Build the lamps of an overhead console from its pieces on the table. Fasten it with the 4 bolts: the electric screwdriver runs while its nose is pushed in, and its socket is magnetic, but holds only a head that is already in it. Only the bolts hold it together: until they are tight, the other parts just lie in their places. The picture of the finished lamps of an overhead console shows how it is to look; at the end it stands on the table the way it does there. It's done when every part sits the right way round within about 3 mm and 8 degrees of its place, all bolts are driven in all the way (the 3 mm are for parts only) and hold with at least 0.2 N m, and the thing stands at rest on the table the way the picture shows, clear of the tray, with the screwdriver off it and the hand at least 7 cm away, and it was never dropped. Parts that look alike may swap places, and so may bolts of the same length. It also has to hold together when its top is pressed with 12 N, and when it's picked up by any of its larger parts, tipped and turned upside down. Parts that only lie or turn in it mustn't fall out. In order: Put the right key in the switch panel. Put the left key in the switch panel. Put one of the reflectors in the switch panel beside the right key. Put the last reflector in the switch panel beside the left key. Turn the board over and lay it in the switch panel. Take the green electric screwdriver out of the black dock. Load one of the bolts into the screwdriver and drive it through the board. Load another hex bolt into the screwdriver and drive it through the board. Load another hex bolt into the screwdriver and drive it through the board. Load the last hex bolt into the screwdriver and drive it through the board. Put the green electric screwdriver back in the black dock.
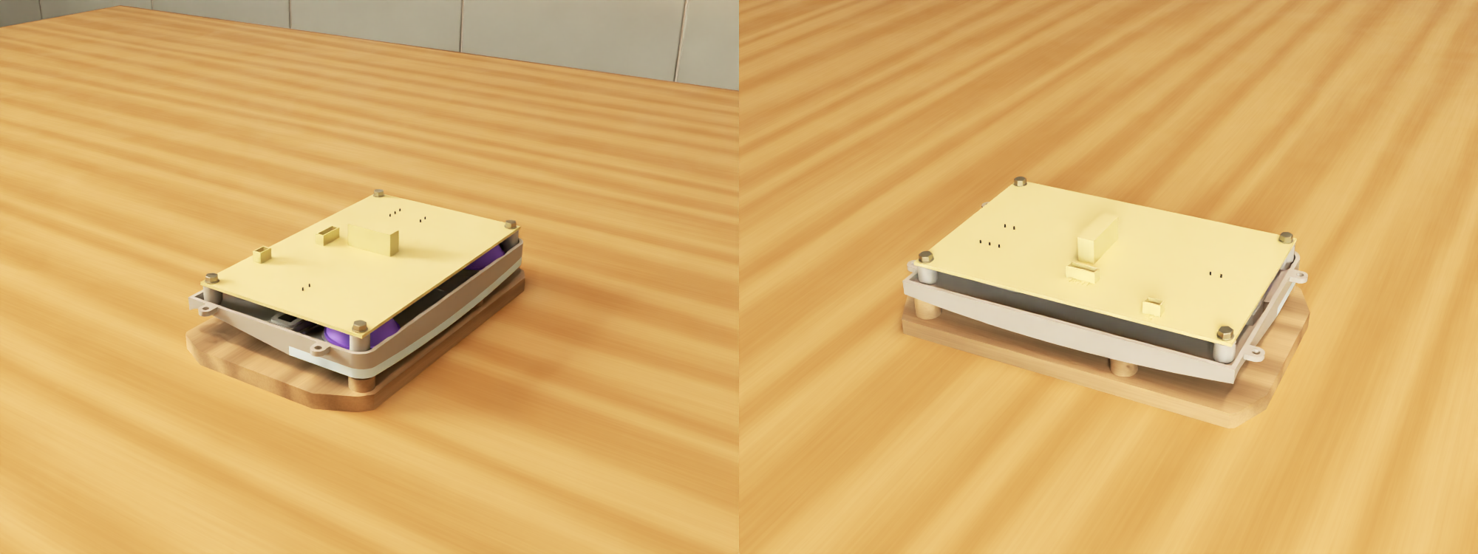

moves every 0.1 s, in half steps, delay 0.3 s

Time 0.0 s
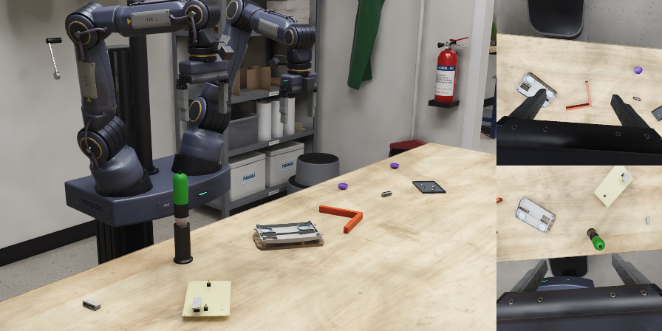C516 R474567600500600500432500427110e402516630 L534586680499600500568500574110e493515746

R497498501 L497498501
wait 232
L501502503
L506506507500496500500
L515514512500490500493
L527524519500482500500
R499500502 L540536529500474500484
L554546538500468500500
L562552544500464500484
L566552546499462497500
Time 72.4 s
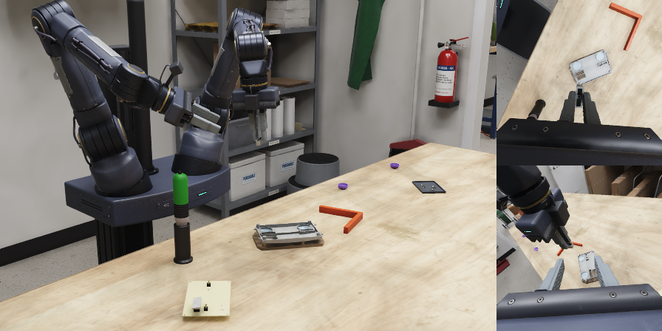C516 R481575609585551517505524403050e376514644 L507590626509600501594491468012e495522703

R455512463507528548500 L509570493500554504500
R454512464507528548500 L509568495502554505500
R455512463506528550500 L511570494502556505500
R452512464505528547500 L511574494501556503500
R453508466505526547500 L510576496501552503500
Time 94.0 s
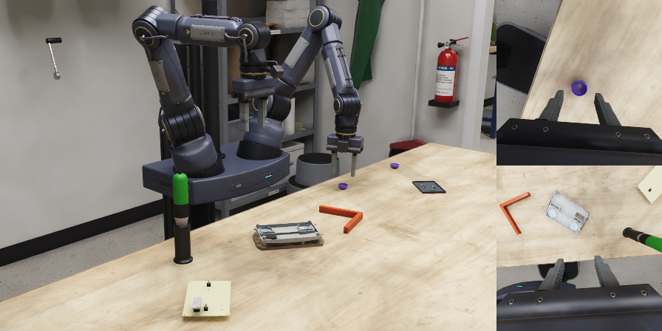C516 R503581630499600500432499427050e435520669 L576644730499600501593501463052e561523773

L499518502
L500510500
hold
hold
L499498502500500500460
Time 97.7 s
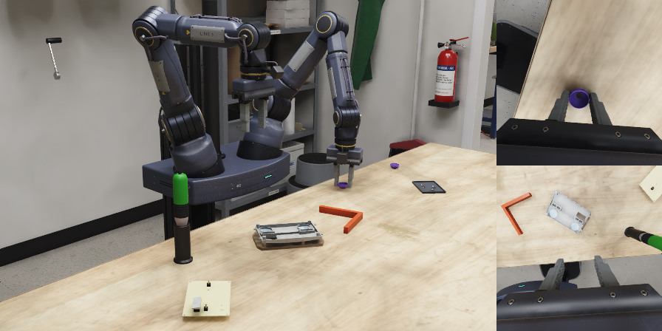C516 R503582630500600502431502428050e435520669 L576652730499600501593501464034e565526767

R536522534540538486500 L479440455482474534500
R538524534542538487500 L476450447478470539500
R538524534544538487500 L475458445477468541500
R537522536543538489500 L476464445478468539500
R540522535545538490500 L476464445477470541500
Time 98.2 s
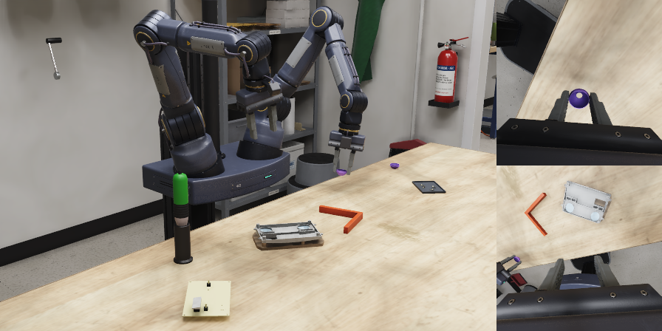C516 R511587637513595527415525453050e437522664 L573638723483598489596515477034e562523778

R540520535547536491500 L476462445479470543500
R539520533547534491500 L476462445480472544500
R539520533546534492500 L476460447484474545500
R539520533550532494500 L478458446485476548500
R538518530551528497500 L479460449485478548500
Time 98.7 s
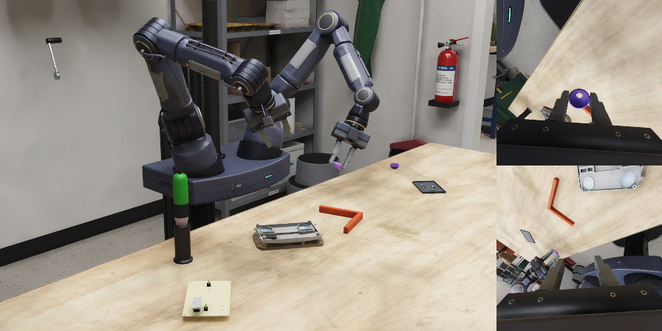C516 R521593646534577554410543496050e438527656 L567629709456582464589546497034e568527782

R536518529552526499500e501544453 L479460449487478549500
R537518532554524500500 L480458447487480549500
R535516531554520500504 L479458449489482549500
R538516530554518500500 L481458450489482549500
R541516533556518501500 L483456450488482551500
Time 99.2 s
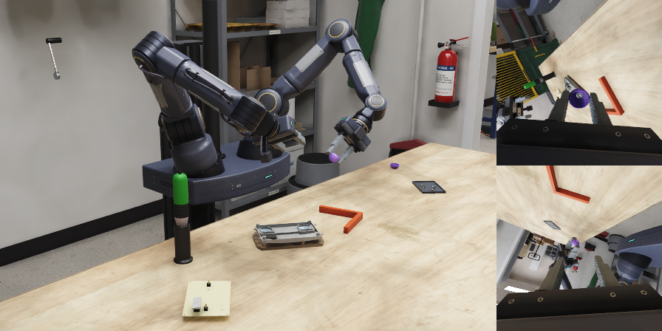C516 R531598653553547571415537539050e438535647 L562618695437554444561579506034e576534783

R545516537555518502500 L483456450489484549500
R550514543551516501497 L484458453489486549500
R551510546537510500500 L487466463492490542500
R545504544523506501500 L490474472494492532500
R531500536 L492482482496494522500
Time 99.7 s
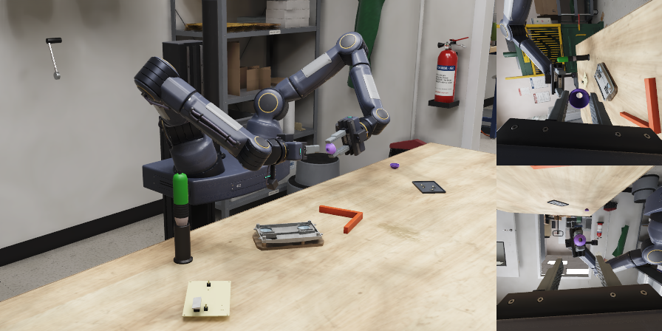C516 R542603662564511576424510564054e441550635 L558607681430518431521598504034e585545781

R515500521502502501500 L496490490497496512500
R505500509
hold
L499498502
hold
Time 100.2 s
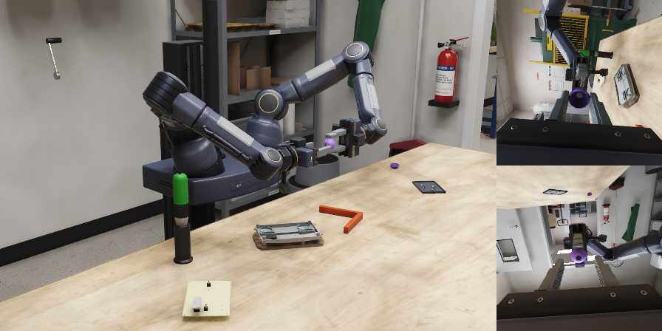C516 R551604670568500574426500568051e447558630 L556603675432499427499600500034e590553779

hold
hold
hold
hold
hold
R499498502
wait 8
R499498502500500500503
R503498508501500498500
R510498513501500498494
R516498519503500499500
R521496523503500499492
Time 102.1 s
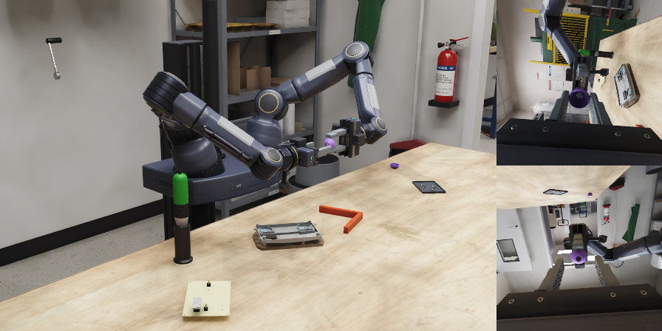C516 R551604670568500574426500568051e447558630 L556602675432500427499600500034e590553779

R521496523
R518498520
R511498515501498498500
R505498509
R502498505
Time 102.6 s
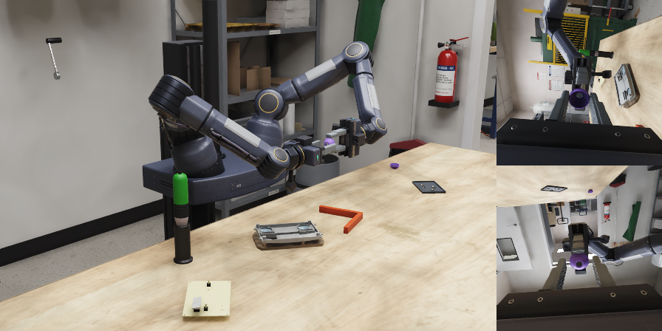C516 R556603675568498574426499568043e451560629 L556602675432500427499600500034e590553779

hold
hold
R497498501500500500487
hold
hold
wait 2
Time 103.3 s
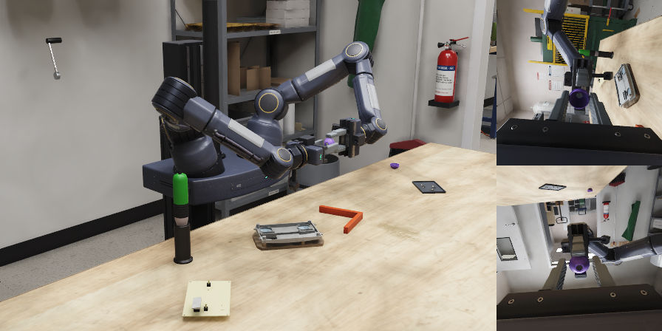C516 R557603676567498574426500567043e453561629 L556602675432500427499600500034e590553779

R499500502
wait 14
R497498501500500500490 L497498501500500500514
hold
hold
R499500502
hold
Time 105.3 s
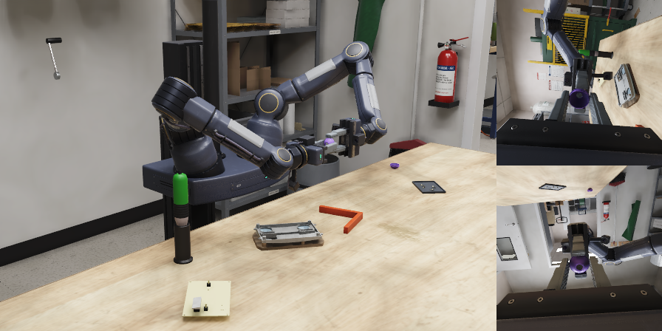C516 R557603676567497574426500567034e453561629 L556603675432500427499600500034e590553779

hold
hold
hold
R497498501 L499500502
R493498495 L505500509
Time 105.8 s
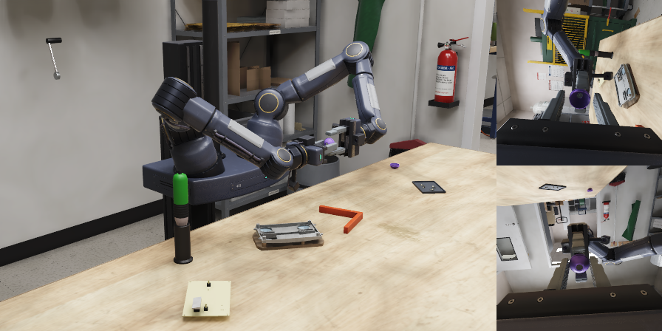C516 R557603676567497574426500567034e453561629 L556602675432500427499600500048e590553779

R486500486497500501500 L513498516
R474506473488498502500 L526498532
R466512461479492505500 L537500547501500498500
R468520457467486506500 L548510564507500492500
R473526459456482508500 L551518576512502485500
R478530463451482511500 L551526583519504480500
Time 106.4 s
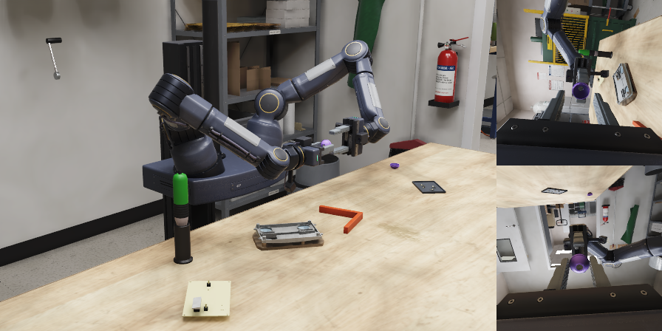C516 R554604672566502575425502566034e451559630 L560603679432500426499600500048e590552781

R480530464448482512500 L552532585523504475500
R481530462448480512500 L551534587524504471500
R481530460449480510500 L551536589525504469504
R481530460449480510500e517472522 L551536589526504472500
R479528460449482510500 L553536588526504472500
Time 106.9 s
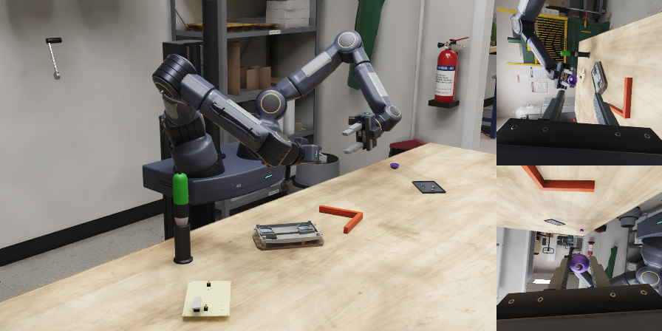C516 R548612662553538576415519549034e453548636 L573609699433521429516598515048e584544790

R480528458448482512500 L554536590526506472500
R478528457446480511500 L558538592527506470500
R481526456449480510500 L555536589526504472500
R481526456449482510500 L554534590526504472500
R482528454448482512500 L553534590524504471500
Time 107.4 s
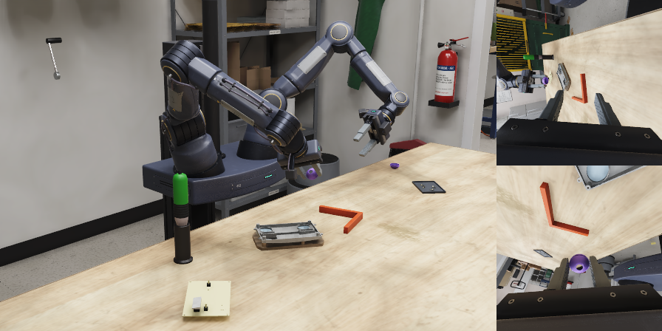C516 R543619651536573558407527523034e457540642 L587618722440553440540585535052e577536795

R482532454448482512500 L553532590524504471503
R480542453449482510500 L557532589527504470500
R481552456451482509500 L559532590527504470500
R485558466462486509500 L559534590527504470495
R491558479476490506500 L557532589526504472496
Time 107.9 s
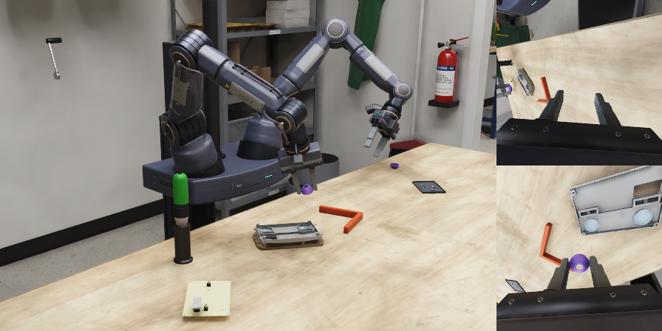C516 R539627639521595524403523495034e462534649 L601627745455578456560563549053e573533797

R494546489 L559530590526504472500
R495530496496498500500 L557528589526504472506
L555526589524504471500
R499504502 L556526591524504471500
L550524580524504473500
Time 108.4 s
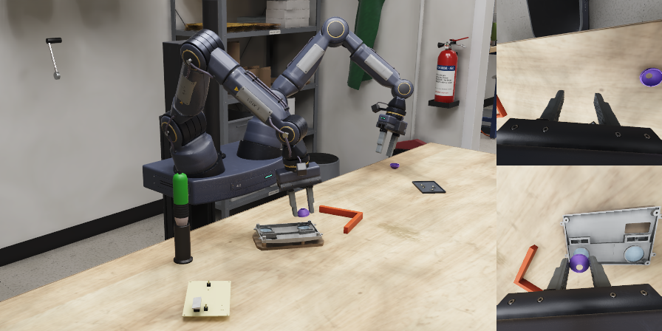C516 R536641632515599503403515481034e469534651 L617636768475594478574533558050e571532797

L540518563520502478500
L526512543513502484504
L515508527508500490500
R497498501 L506504513504500495497
hold
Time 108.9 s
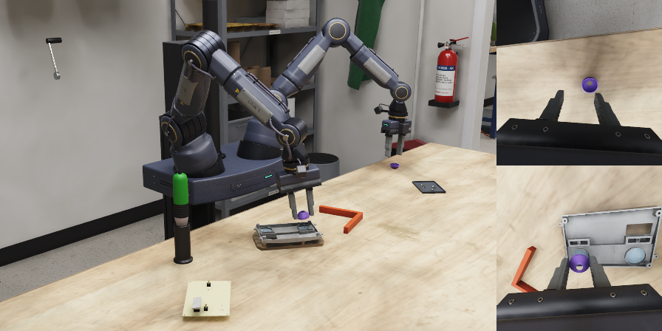C516 R536642632515599502403515481034e470534651 L630642788496600497580505560055e572533797

L497498501
L497498501500500500507
hold
L498498499
hold
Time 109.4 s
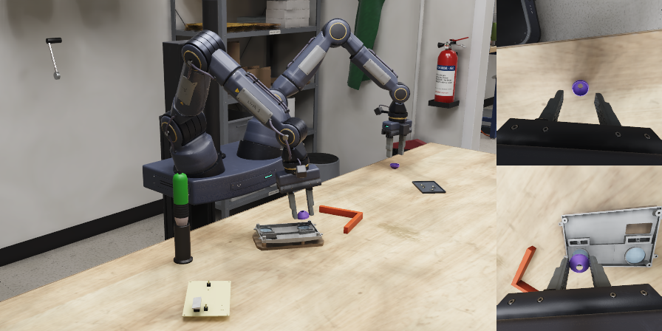C516 R536642632515599502403515481034e470534651 L631643790499600499580501560052e572533797

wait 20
R499502502
R499506502
R500514504
R500520504
R500522504
R499518502
R498512499
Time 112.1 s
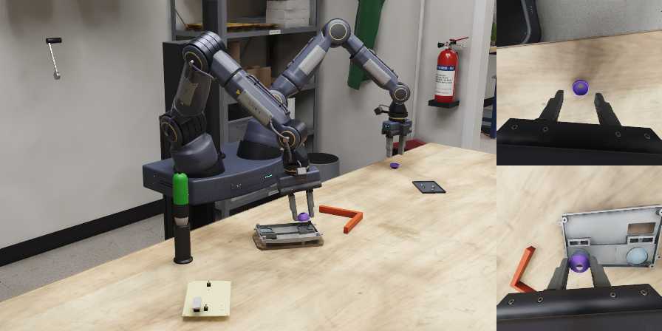C516 R537644633515599502403515481034e471535651 L631643790499600499580501560052e572533797

R498506499
R498502499
hold
hold
hold
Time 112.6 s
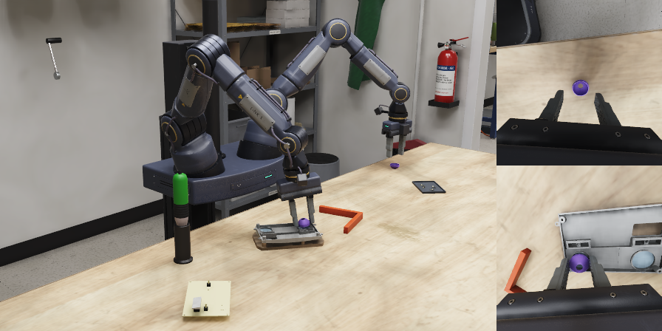C516 R537648633515599502403515481034e473537650 L631643790499600499580501560052e572533797

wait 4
R498502499
hold
R498504499
R497504501e500508494
R497504501
R497504501
R498504499
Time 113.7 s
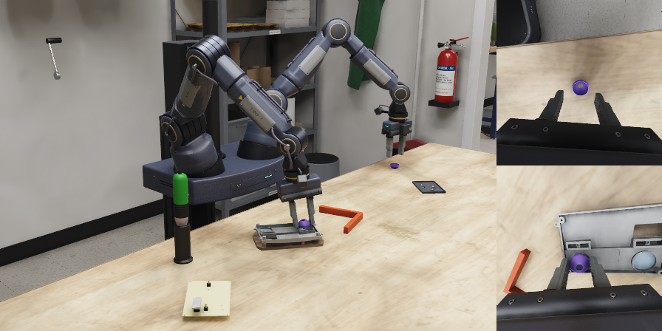C516 R537649633515599502403515481034e473537649 L631643790499600499580501560052e572533797

R498504499
R498498499
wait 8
R498500499
R498502499
R498504499
hold
hold
hold
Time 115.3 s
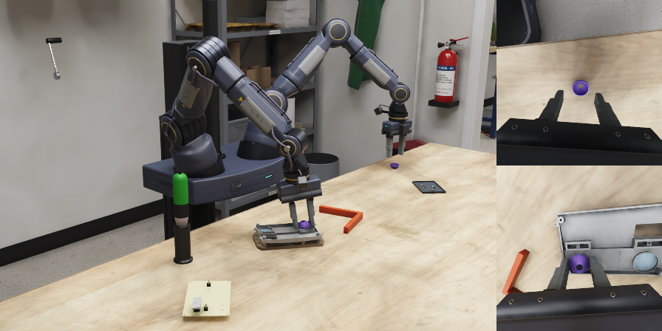C516 R537649633515599502403515481034e473538649 L631643790499600499580501560052e572533797

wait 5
Re513496510
hold
R496504499500500500514
R496502499500500500507
hold
hold
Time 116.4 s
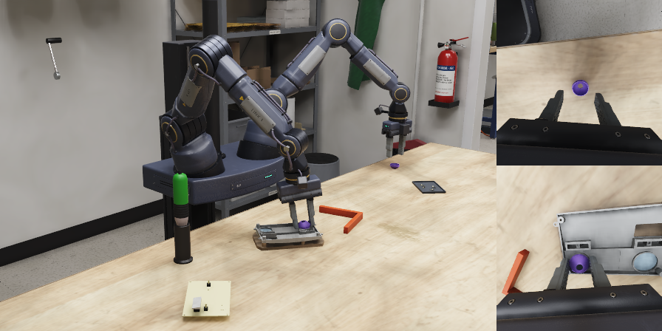C516 R537649633515599502403515481034e474537650 L631643790499600499580501560052e572533797

R499500502
hold
hold
hold
hold
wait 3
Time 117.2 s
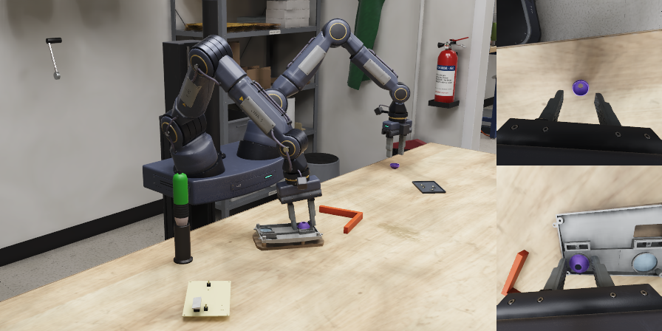C516 R537650633515599502403515481041e474537650 L631643790499600499580501560052e572533797

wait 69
R497498501500500500504
R497490501 L497506501
R499478502 L499514502
R500460500 L499528504
R500446500500500500505 L500538504
R498452499 L499536504
R498466499 L499528502
R498482499 L497518501
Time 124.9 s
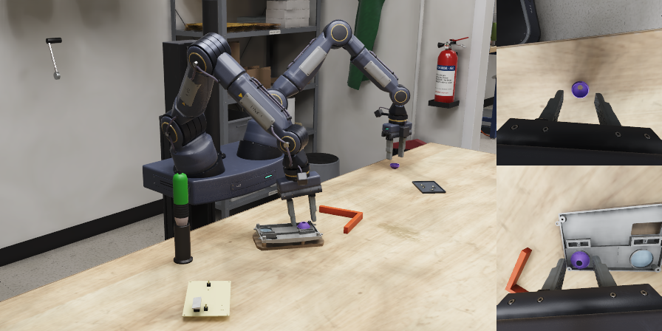C516 R537645633514599502403515481045e473535651 L631646791499600499580501560052e574535797

R497492501 L498510499
L498504499
hold
hold
L497498501500500500460
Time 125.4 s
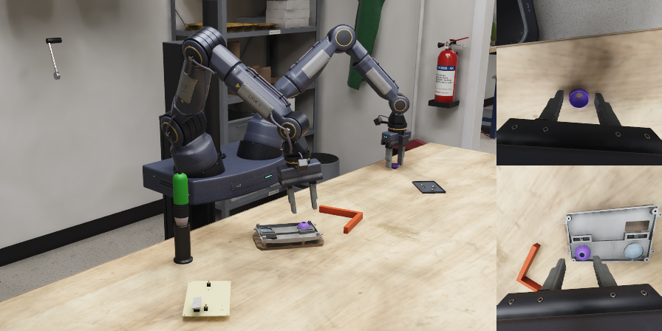C516 R537638633514599503403515481046e470532654 L631653791499600499580501560052e577538797

L497498501500500500460
L498498499500500500460
hold
L498498499500500500460
hold
hold
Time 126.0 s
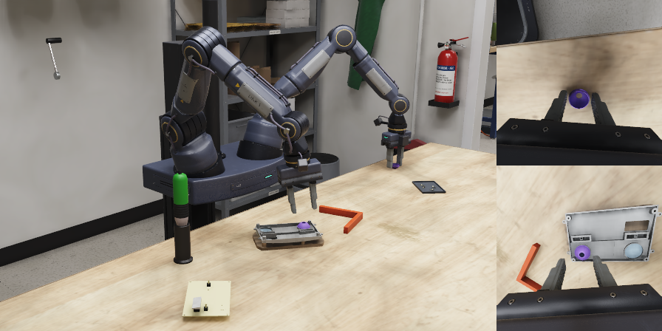C516 R537638633514599503403514481046e470532654 L631654791499600499580501560035e578538797

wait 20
R499498502503502499500 L497494501
R502496507505502498500 L497486501
R505492515512504496500 L496472499
R509484525521508495500 L494452493497500501500
R514478536533514494504 L485440477493500508500
R518474546540516492500 L471440454487498516500
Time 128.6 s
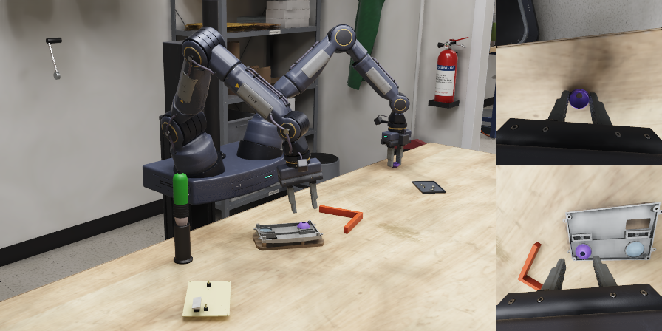C516 R537638634515599505403516483046e470532653 L631652791499600499580501560034e577538797

R520470553547518491500 L456448431480496524500
R523466556549518489500 L447456417474496528500
R524464555549520489500 L442464412473496530500
R527462556552520488500 L440468407472496532500
R525462555552520488500 L440468407472496532500
